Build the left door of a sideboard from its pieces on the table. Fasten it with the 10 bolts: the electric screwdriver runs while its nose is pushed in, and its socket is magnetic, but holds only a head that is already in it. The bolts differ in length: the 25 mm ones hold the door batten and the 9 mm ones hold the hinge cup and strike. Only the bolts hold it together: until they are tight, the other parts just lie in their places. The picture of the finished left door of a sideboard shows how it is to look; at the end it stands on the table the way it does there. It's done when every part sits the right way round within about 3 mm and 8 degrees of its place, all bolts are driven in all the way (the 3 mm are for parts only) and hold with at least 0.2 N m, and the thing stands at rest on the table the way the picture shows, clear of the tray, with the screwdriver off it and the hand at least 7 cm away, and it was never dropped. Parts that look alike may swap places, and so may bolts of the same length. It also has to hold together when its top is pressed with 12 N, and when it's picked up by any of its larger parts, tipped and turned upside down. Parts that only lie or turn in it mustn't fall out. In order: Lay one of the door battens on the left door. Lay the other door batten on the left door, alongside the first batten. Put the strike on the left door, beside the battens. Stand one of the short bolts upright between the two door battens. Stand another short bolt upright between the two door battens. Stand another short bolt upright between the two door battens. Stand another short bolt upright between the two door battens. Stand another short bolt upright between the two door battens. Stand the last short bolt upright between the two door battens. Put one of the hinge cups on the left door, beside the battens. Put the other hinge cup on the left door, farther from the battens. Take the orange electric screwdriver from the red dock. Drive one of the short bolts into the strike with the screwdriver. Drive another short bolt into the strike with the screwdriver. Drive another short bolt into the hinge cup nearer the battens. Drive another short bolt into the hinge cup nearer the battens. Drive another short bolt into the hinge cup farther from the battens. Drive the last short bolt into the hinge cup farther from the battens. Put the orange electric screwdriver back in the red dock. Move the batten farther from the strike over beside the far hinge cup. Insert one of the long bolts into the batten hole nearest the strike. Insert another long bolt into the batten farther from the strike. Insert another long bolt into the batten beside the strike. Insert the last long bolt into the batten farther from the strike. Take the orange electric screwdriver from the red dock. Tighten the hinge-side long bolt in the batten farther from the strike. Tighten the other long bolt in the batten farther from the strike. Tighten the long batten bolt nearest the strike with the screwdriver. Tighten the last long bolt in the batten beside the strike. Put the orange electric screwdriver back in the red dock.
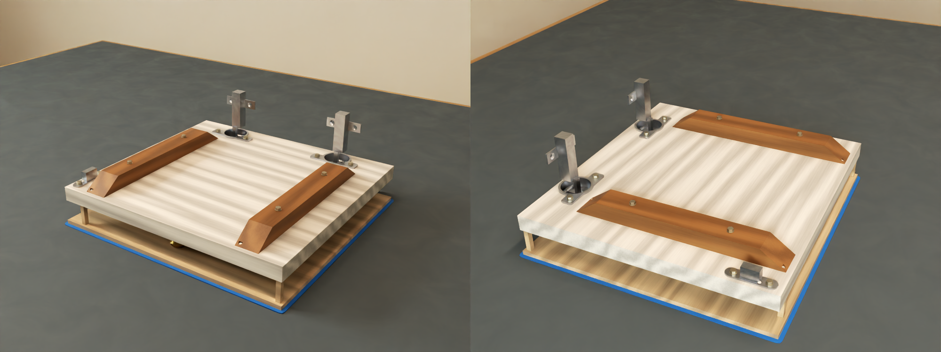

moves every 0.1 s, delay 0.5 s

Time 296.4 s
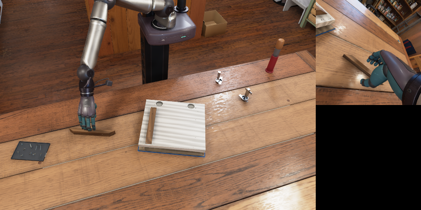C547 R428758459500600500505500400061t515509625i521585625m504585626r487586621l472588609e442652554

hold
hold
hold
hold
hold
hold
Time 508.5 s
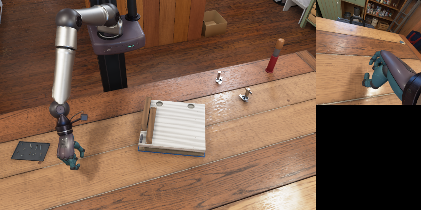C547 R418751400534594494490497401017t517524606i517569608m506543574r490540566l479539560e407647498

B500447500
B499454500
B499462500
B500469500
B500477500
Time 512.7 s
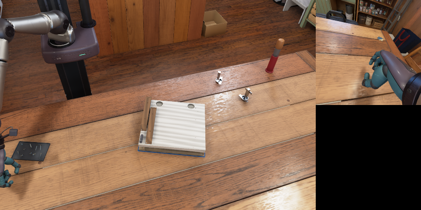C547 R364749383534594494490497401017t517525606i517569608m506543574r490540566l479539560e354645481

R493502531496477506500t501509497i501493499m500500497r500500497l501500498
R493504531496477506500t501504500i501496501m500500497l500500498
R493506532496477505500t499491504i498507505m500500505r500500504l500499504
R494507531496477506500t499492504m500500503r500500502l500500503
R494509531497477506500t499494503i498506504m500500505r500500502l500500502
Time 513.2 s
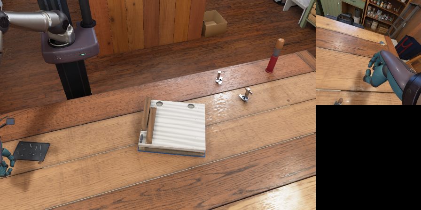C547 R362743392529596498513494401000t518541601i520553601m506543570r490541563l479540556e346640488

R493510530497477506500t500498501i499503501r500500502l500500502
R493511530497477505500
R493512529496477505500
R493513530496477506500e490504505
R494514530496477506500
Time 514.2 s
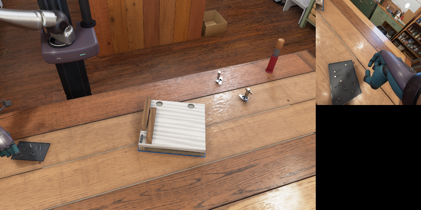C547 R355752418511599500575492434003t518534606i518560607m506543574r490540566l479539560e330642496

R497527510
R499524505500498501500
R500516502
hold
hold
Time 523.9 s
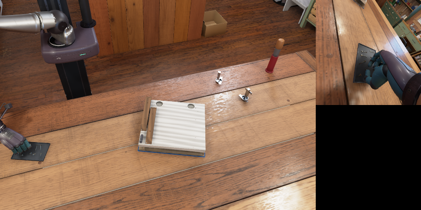C547 R351771430504600498592496461003t518534606i518560607m506543574r490540566l479539560e324653495

hold
Ri500500501
Rt499499501
hold
Ri500500501
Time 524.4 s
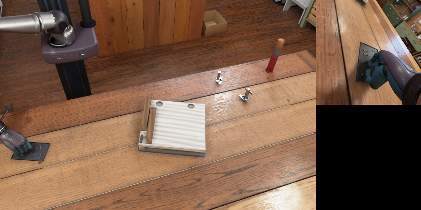C547 R351772430504600498592496461003t517534606i518560608m506543574r490540566l479539560e323654495

Rt500500502
Rt500501500i500499500
Rt500503499i500497499m500500498r500500498l500500499
Rt501505497i501495497m500500497r500500497l500500497
Ri501495498m500500497
Rt500503499m500500497r500500497l501500497
Rt500502500m500500497r500500497l501501498
Rt500502500i500499500m500500497l501501498
Rt500502500i500498500m500500497r500500497l500500498
Rt500502500m500500497r500501497l500500498
Rt500503500i500497500m500500497l500500498
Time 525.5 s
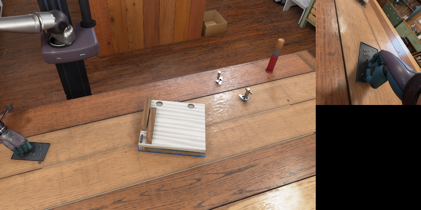C547 R351773430504600498592496461000t518539604i519555605m506543570r490540563l479539557e323655495

Rt500503499m500500497r500501497l500501498
Rm500501498
Rt500504498i501496498r500501498l500501499
Rm500501499
Rm500501499r500501499l500501499
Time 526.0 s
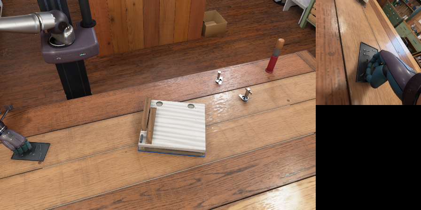C547 R351773430504600498592496461000t518540604i519554606m507543566r490541559l479540553e323655495

Rr500501499
R501501501
hold
hold
R501500501
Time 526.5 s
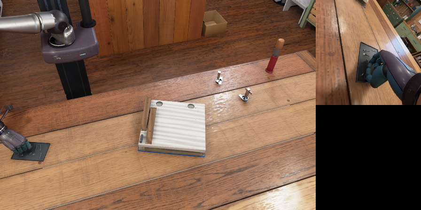C547 R351773430504600498592496461000t518540605i519554607m507544563r490542556l479541551e323654495

R500498502
R500496502
R500493502
R501491501
R501490501
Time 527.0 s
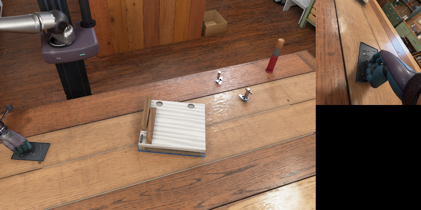C547 R351773430504600498592496461000t518540605i519553607m507545563r490543556l478542551e323655495

R501492501
hold
hold
R500499501
hold
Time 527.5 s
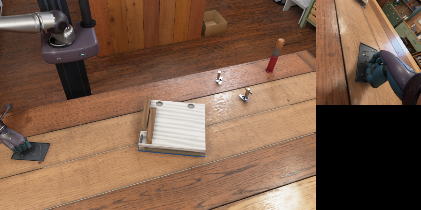C547 R351771430504600498592496461000t518540605i519553607m507545563r490543556l478542551e324653495

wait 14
Rt501504498
hold
hold
hold
hold
hold
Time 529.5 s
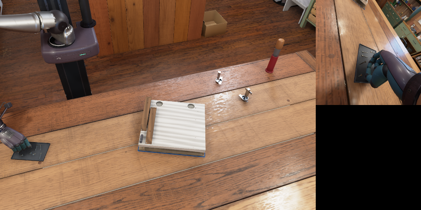C547 R351769430504600498592496461000t518540605i519553607m507545563r490543556l478542551e324652496

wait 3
R501495501t500503499i500497499
R502487501t501502499i500498499
R509478502m500500501r500500501l500500501
R522472504500499500500m500500502
R538471507500498500500t500501499i500499499r500499502l500499502
R551475510500497500500t500501500m500499502r500499502
R559479511500496500500m500499502l501499502
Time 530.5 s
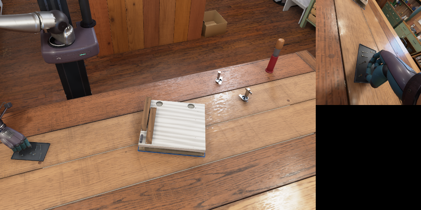C547 R351769430504600498592496461000t518540605i519553607m507545563r490543556l478542551e324651496

R562481512500496500500r500500501
R564483511500495500500m500500502r500500501
R565485512500495500500l500500501e528483493
R566487512500496500500r500500501
R567488513499496500500m500500501
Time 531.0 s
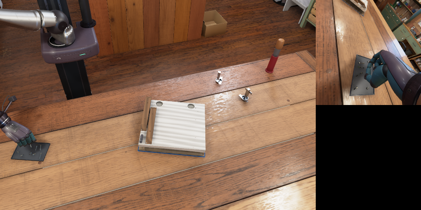C547 R367757433504600498593496464000t519540605i519554607m507544565r490542558l478541553e330640497

R567489513499496500500
R566490514500496499500i500499500
R566492513500496499500
R566492512500496499500
R566492512500496500500e541494489
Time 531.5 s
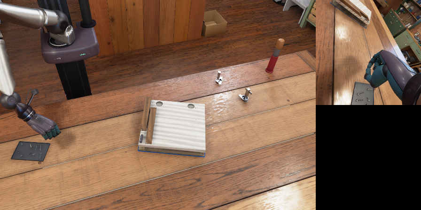C547 R392752438504600499595496470000t519540605i519554607m507544567r490542560l479540554e342633495

R565492513500496500500
R565493513499496500500
R565494514499496500500
R565494514500495500500t499501499
R565496513500495500500
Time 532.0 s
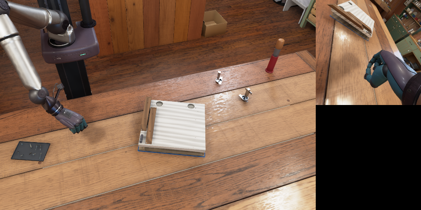C547 R421748443504600498597495476000t519540606i519554607m507544567r490542560l479540554e356630490

R565496512500496499500
R566496512499496499500
R567496512499496499500i500498499
R567498512499496500500e559506506
R563502512500496500500
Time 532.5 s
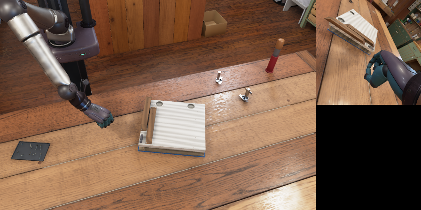C547 R450745449504600499598496482000t518540606i519554607m507544568r490542560l479540554e376629487

R555507512500496500500
R541513510
R525518507
R511520504
R504519502
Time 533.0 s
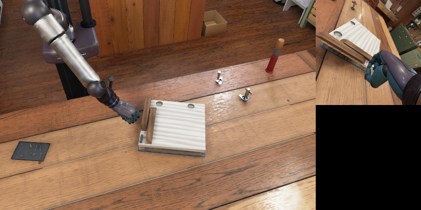C547 R479744454504600499599496488000t518540605i519553607m507544568r490542560l479540554e399632489

R500515501
R499509500
hold
hold
hold
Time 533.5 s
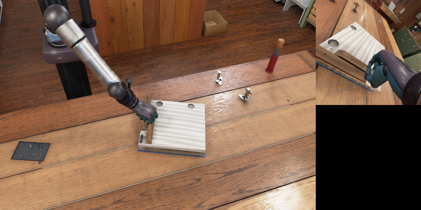C547 R493752458504600499600496491000t518540605i519553607m507544568r490542560l479540554e409639487

hold
hold
hold
hold
hold
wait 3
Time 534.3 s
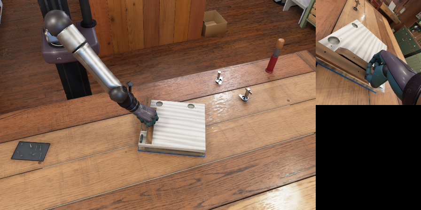C547 R493755457504600499599495491000t518540605i519553607m507544568r490542560l479540554e409641486

hold
hold
hold
hold
Rt501502500
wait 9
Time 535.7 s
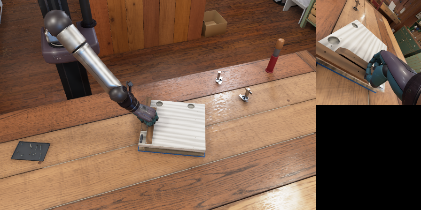C547 R493755457504600499599495491000t518540606i519553607m507544568r490542560l479540554e409641486

hold
hold
Rt500501499
hold
hold
Rt500502499
hold
hold
hold
R497500501
R495501501
R495502501500499500500
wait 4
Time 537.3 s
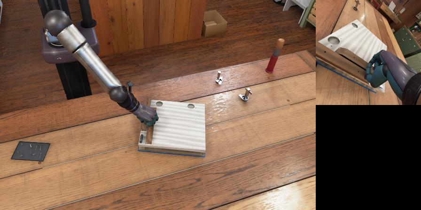C547 R493755458504600499600495491000t518540606i519553607m507544568r490542560l479540554e408641486

R498500500
hold
R499501500
hold
R499500500
Rt500501500i500499500
Rt500499500i500501500
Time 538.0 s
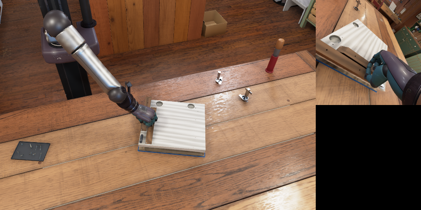C547 R492756458504600499600496492000t518540606i519553607m507544568r490542560l479540554e408642485

Rt500498500i500502500
Rt500499500i500500499
Rt500497500i500503500m500500502r500500502l500500502
Ri499503500r500498503l500498503
Ri499503501m500501503r500498503l500499504
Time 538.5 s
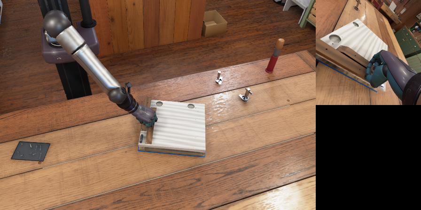C547 R492756457504600499600496492000t518540606i519554607m507544568r490542560l479540554e408642485

Rt499497501i499503501m500500502r500499503l500499503
Rt500497500i500503500m500500502
R499498500i500502500m500500502r500500502
Rm499500502r500500502
Rt500499500m499500502
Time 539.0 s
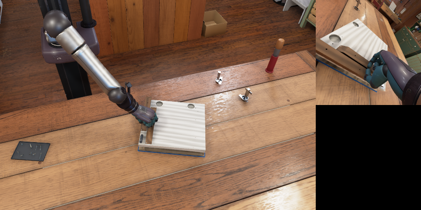C547 R492756457504600499600496492000t518537606i518557607m507544570r490540563l479539557e408642485

R499498501m500500502l500500501
R499497500
R499494501m500500501
R499492500
R498488499
R498486497
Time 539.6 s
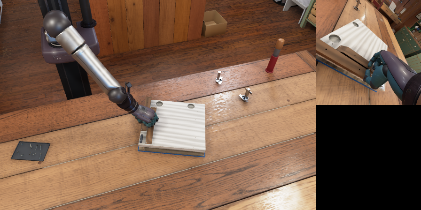C547 R492756457504600499600496492003t518534606i518560608m506544573r490540566l479539559e408642485

R498486497
R499488499
R499492500
hold
hold
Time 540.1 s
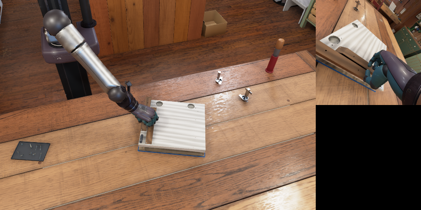C547 R492753457504600499600496492003t518534606i518560608m506544574r490540566l478539560e407639486

hold
hold
hold
hold
hold
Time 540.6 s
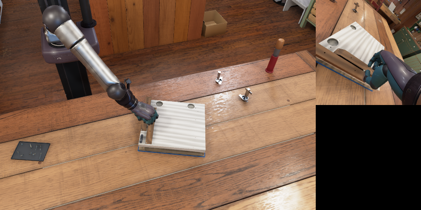C547 R492749456504600499600496492003t518534606i518560608m506544574r490540566l478539560e407637488

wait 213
R498494501
R497485500
R487479497500503501500
R471478492500507503500
R454482488500512504500
R443488485500515505500
R437496485500517505500
R435501486500518505500
R435504487500518505500
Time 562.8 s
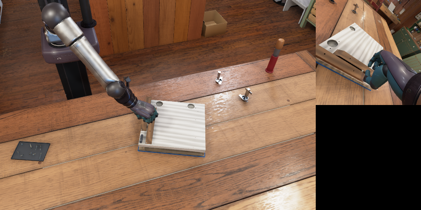C547 R490745455504600499599496490003t518534606i518560608m506544574r490540566l478539560e405632491

R435504488499517505500
R436505488499517504500
R436506487499517503500
R436508486499516502500
R436509485499516501500
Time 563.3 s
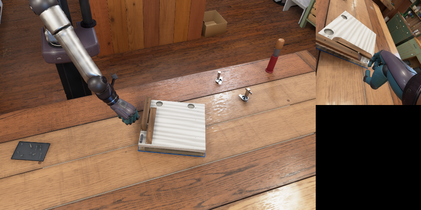C547 R462742448496600499593503465003t518534606i518560608m506544574r490540566l478539560e394623495

R436509484499516501500
R437509484499515500500
R437509485499515500500
R437510485498514499500
R436510485498514499500
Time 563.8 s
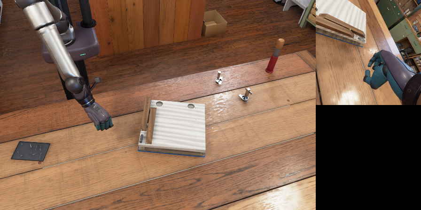C547 R434745442492600499582506443003t518534606i518560608m506544574r490540566l478539560e380620495

R435510485498514498500
R435510485498514497500
R436511485498514496500
R437513485498513496500
R438515486498513496500
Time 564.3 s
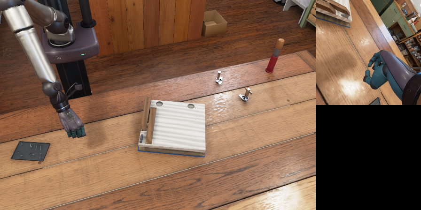C547 R407749434492600499567504426003t518534606i518560608m506544574r490540566l478539560e360624494

R441518488498512496500
R445522490497511496500
R455525492498508496500
R468526495499505498500
R482523497499503499500
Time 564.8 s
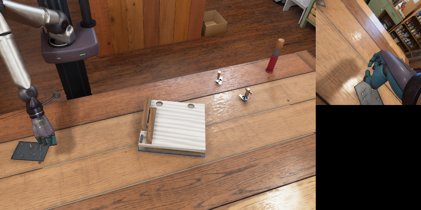C547 R382754427497600498552500415003t518534606i518560608m506544574r490540566l478539560e338633497

R493520499
R498514500
hold
hold
hold
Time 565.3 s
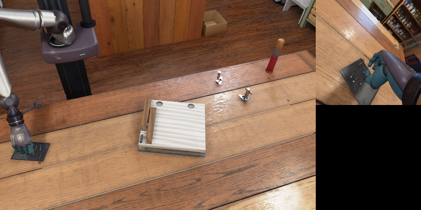C547 R362764423501600496540496409003t518534606i518560608m506544574r490540566l478539560e323647499

hold
hold
hold
R501499501
hold
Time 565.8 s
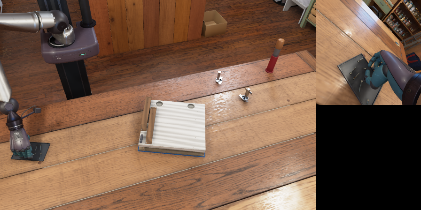C547 R361769422501600495539495408003t518534606i518560608m506544574r490540566l478539560e321651499

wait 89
R503501502500498500500
R507504503500495500500
R509506504500494500500
R508506503
R504506502500497500500
R502506501
R500505501
R500503501
hold
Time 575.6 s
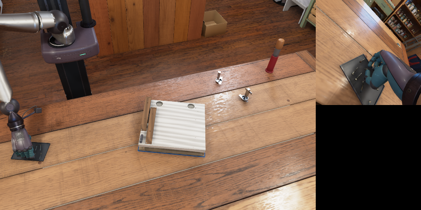C547 R363770423502600495544495410003t518534606i518560608m506544574r490540566l478539560e320653498

hold
Rt499500501
hold
hold
Ri499501500
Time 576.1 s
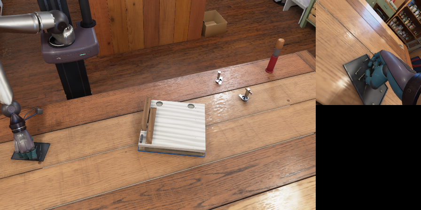C547 R364772423502600495545495411003t517534606i518560608m506544574r490540566l478539560e320655498

hold
hold
Rt500499501
R500501501
hold
hold
Ri500499500
hold
Rt500498502
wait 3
R500501501t500499501
Rt500502499i500497499m500500499r500500499l501500499
Rt500505498i501495498m500500497r500500497l501500497
hold
Ri501496499m500500497r500500497l501500497
Rt500502499m500500497r500500497l501500497
Rm500500497r500500497
Rt500502500i500498500m500500497r500500497l500500498
Rt500502500m500500497r500500497l500500498
Rt500503500i500498499m500500497l500500498
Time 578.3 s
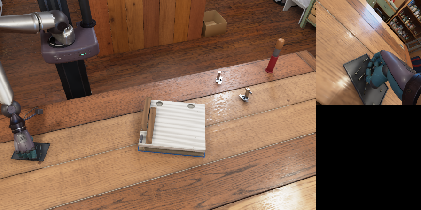C547 R364773423502600496545495411000t518539604i519555606m506544571r490540563l479539557e320655498

Ri500497499m500500497r500501498l500501498
R500498501m500500497
R500496501t501503499m500501498r499501498
R500494501i501496499r499501499l500501499
R501492501t501504498i501496498m500501499
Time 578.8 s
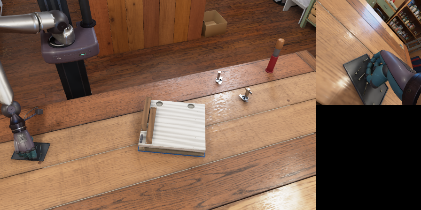C547 R364773423502600495545495411000t518540604i519554606m506544566r491540559l479539553e320655498

R501490501r500502499
R501490501l500501499
hold
hold
R500499501
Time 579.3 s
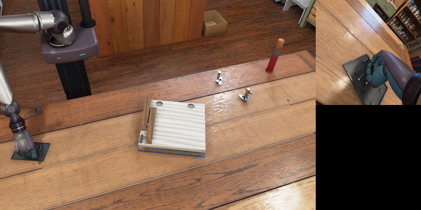C547 R364771423502600495545495411000t518540605i519553607m506545563r490541557l479541551e320653498

hold
hold
hold
hold
hold
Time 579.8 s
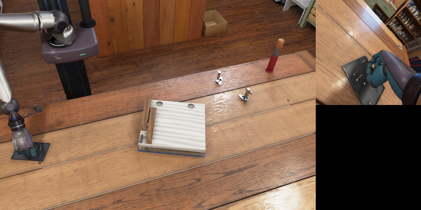C547 R364769423502600495545495411000t518540605i519553607m506545563r490543556l478542551e321651499

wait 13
Rt500505498
hold
hold
Rt500504498
hold
hold
R501497501
R501490501t500503498i500497498
R505481502t500502499i500497499m500500501l500500501
R517473505500499502500i500498499m500500502r500500501
R532470509500497504500r500500502l500499502
R548472514499494506500m500499502r500499502l501499502
